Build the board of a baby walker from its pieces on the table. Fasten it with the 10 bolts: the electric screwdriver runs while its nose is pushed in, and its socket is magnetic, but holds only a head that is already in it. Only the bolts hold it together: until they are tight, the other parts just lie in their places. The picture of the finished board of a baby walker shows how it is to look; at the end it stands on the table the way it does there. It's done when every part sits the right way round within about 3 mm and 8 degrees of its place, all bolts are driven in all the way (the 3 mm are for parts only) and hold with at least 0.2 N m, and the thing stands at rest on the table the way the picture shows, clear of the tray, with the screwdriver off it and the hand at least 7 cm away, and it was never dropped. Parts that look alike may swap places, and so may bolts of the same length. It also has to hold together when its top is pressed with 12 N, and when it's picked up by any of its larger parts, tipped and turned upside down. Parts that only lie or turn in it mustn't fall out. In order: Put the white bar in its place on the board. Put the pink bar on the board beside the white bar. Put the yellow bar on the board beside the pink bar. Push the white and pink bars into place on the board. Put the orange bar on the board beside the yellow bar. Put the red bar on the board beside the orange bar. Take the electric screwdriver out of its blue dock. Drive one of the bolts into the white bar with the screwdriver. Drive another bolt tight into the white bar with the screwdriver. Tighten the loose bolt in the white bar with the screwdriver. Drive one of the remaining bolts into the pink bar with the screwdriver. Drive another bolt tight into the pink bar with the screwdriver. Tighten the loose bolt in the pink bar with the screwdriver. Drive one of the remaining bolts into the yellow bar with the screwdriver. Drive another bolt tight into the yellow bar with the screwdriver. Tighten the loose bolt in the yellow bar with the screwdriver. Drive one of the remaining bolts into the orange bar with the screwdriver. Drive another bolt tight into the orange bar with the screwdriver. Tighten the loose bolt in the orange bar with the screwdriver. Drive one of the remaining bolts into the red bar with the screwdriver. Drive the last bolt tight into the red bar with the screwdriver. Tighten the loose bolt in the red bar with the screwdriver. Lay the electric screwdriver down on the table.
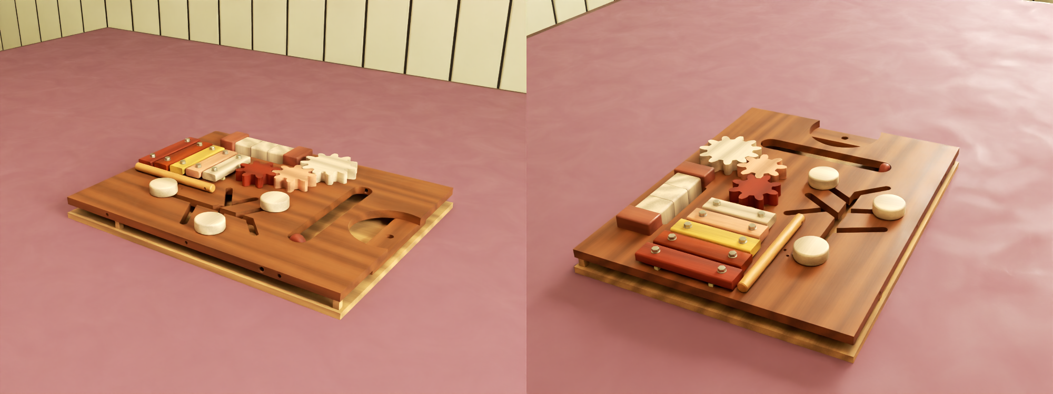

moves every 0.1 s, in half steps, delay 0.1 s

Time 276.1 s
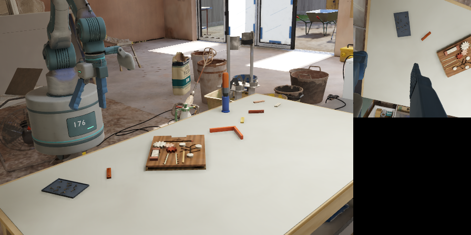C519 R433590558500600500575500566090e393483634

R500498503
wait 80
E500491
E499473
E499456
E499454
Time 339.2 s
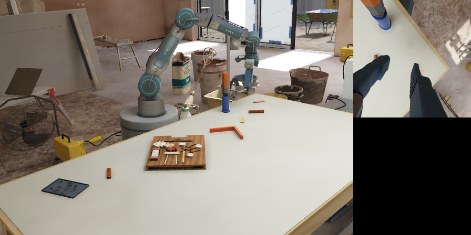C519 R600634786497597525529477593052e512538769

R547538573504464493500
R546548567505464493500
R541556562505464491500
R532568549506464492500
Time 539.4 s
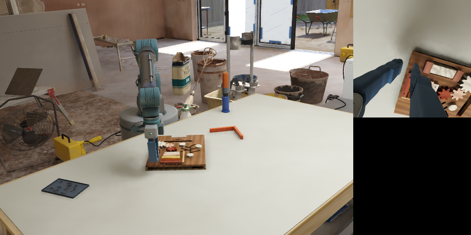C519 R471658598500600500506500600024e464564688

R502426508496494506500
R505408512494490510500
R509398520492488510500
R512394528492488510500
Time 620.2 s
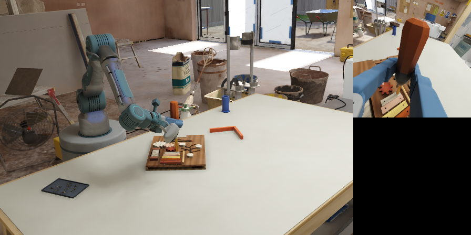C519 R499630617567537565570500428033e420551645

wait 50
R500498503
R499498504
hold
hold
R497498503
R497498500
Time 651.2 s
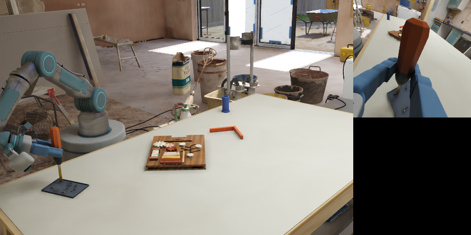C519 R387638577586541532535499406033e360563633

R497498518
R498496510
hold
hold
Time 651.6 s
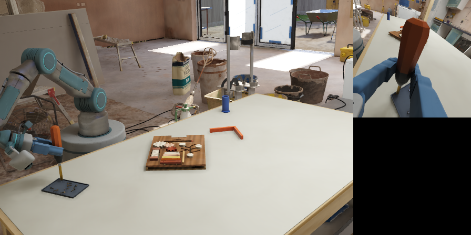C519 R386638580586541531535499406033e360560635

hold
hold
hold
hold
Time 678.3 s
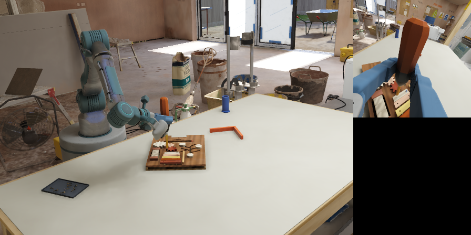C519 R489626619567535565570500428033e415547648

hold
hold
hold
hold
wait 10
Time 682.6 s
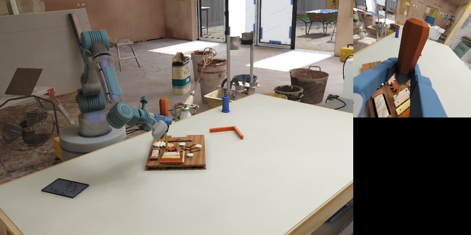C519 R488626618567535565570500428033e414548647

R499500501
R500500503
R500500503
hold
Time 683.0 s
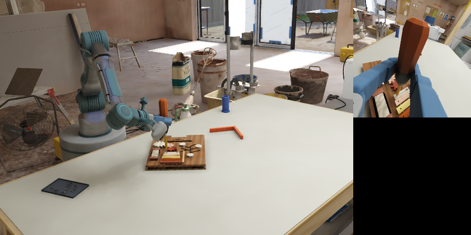C519 R488627618567535565570500428033e415548647

R500498503
R500498503
R500500503
R499500501
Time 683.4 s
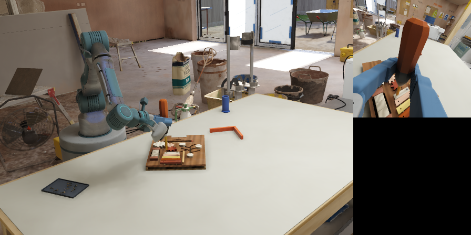C519 R488628618567535565570500428033e415548646

hold
R497500503
hold
R500500503
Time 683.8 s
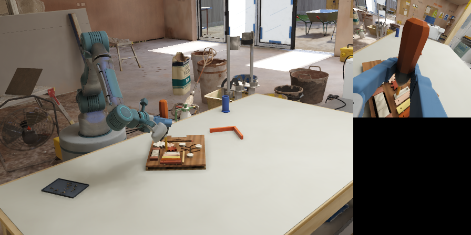C519 R488629618567535565570499428033e415549646

R501500501
hold
R499498501
hold
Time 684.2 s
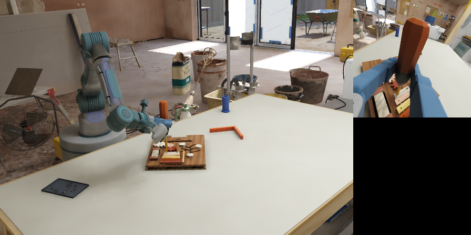C519 R488629618567535565570500428033e415549646

hold
R499498501
hold
R500498503
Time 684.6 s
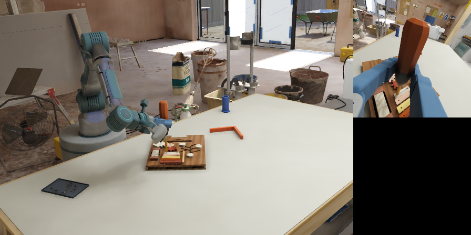C519 R488630618567535565570500428033e415549645

R500498503499500501500
R500500503
hold
R499496501
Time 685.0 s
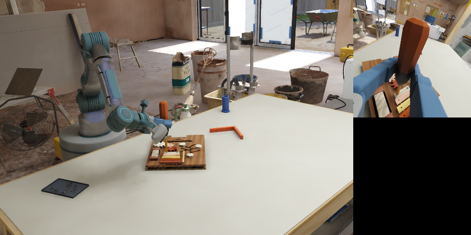C519 R488630618567535565569500428033e415549646

hold
hold
hold
hold
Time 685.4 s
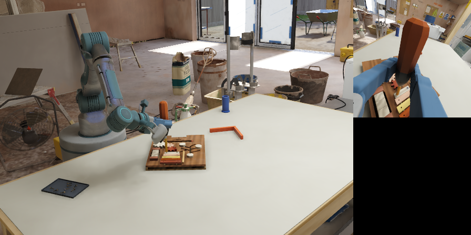C519 R488630618567535565570500428033e415549646

hold
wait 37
R499498501
R499502501
R499504501
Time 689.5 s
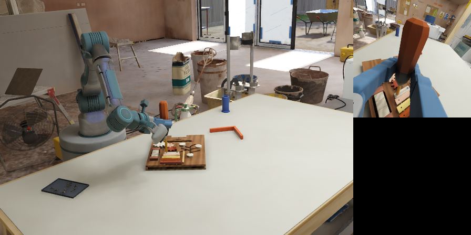C519 R488630618567535565570500428033e415549645

R499506501
hold
hold
hold
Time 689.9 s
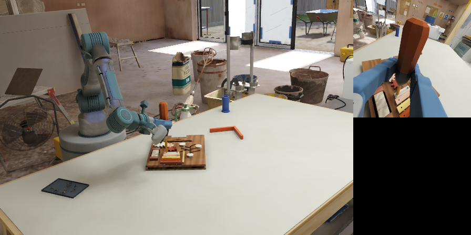C519 R488630618568535565569500428033e415550645

hold
R500504503
hold
hold
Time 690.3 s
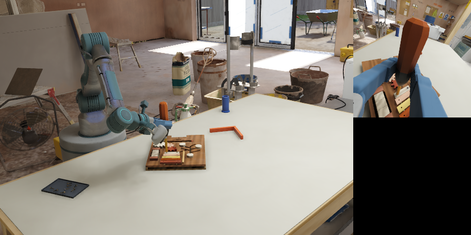C519 R488631618567535565569500428033e415550645

hold
hold
R499504501
hold
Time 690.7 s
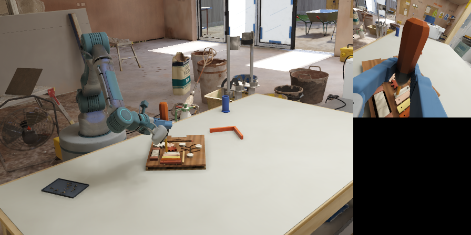C519 R488631618567535565570500428033e415550645

hold
hold
hold
hold
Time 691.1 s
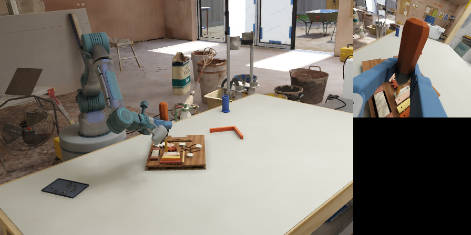C519 R488631618567535565570500428033e415550645

R500504503
hold
hold
hold
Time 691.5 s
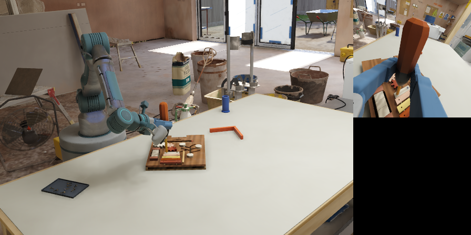C519 R488631618567535565570500428033e415550645

R499504501
hold
hold
hold
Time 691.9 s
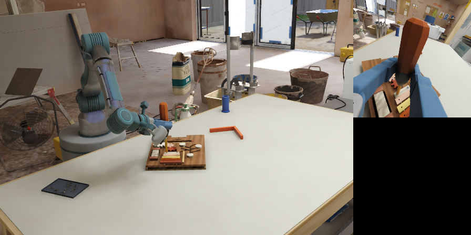C519 R488631618567535565570500428033e415550645

hold
hold
hold
hold
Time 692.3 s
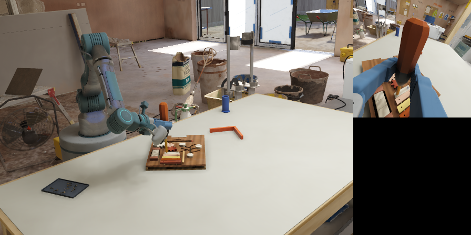C519 R488631618567535565570500428033e415550645

hold
hold
hold
R499504504
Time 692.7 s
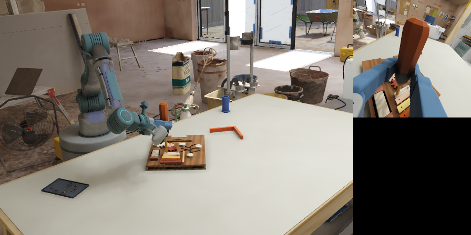C519 R488631618567535565570500428033e415550645

hold
hold
hold
R500504503
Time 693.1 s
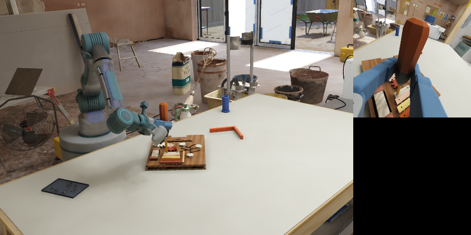C519 R488631618568535565569499428033e415550645

hold
hold
hold
hold
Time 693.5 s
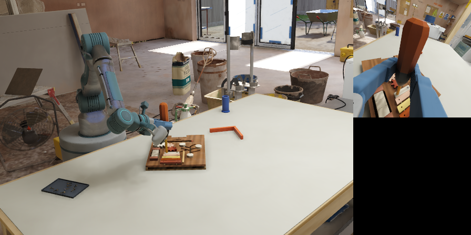C519 R488632618567535565569500428033e415550645

hold
R500504503
hold
hold
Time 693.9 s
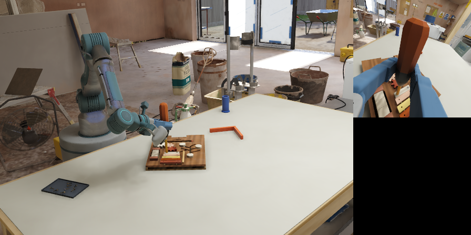C519 R488632618567535565569500428033e415550645

hold
hold
R497504503
hold
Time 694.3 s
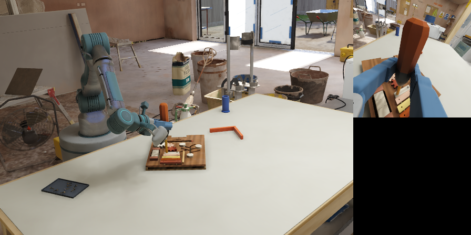C519 R488632618567535565569500428033e415550645

hold
R500504503
hold
hold
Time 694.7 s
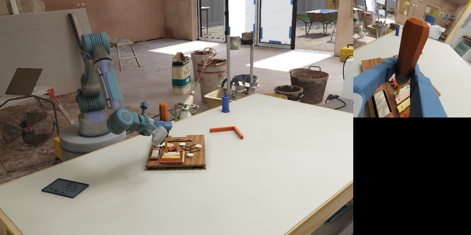C519 R488632618567535565570500428033e415550644

hold
hold
hold
hold
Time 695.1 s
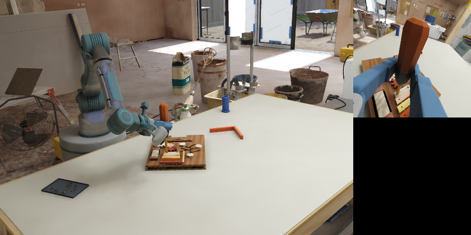C519 R488632618567535565570500428033e415550644

hold
hold
hold
hold
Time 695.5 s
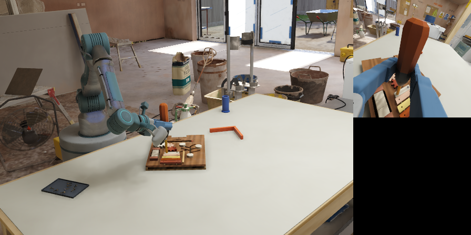C519 R488632618567535565570500428033e415550644

R500502503
R500498503
R500496503
R500496503499498501500
R500496503499496501500
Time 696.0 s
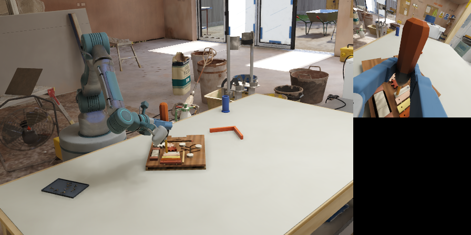C519 R488631618567535565570500428033e415550645

R499496504500494500500
R497494503
R500494503500498500500
R500492503499498501500
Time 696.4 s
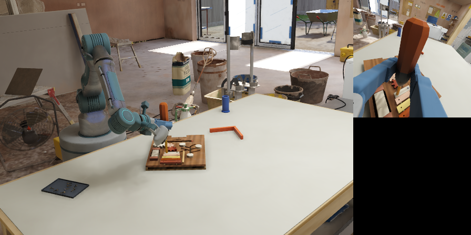C519 R488631618565535567572500430033e416550644

R500490503
R499488501
R499490501
hold
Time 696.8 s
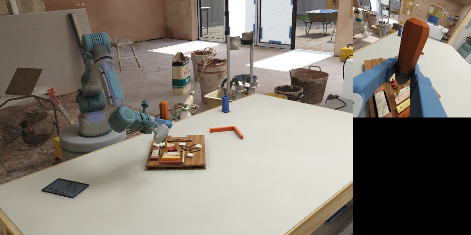C519 R488630618564536567572500431033e416550645

R500496503501500499500
hold
hold
hold
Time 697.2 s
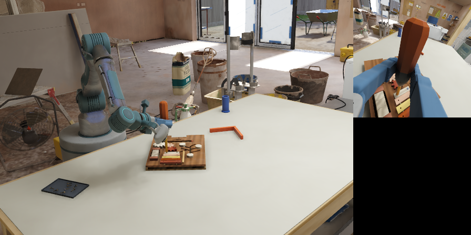C519 R488630618565535568572500431033e416550645

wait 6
R499492501
R499490501
R497486503
R500486503
R506480503
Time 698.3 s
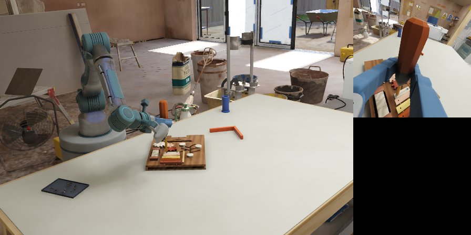C519 R488628618565535568572500431033e416549645

R514476503
R531480501
R545488498
R544498497
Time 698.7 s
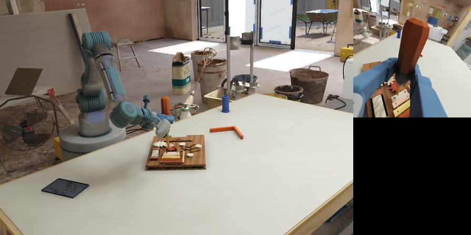C519 R491625618565535568572500431033e417549646

R533504500
R516504502
R504504502
R499504501
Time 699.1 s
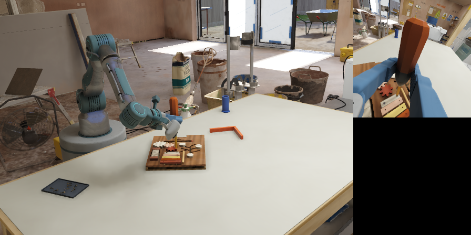C519 R499626618564535568573500431033e421551645

R499504501
R499502501
R499502501
hold
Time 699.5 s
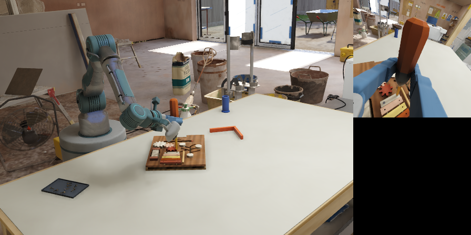C519 R499628617565535568572499431033e421552645

R498500504
R500500503
hold
hold
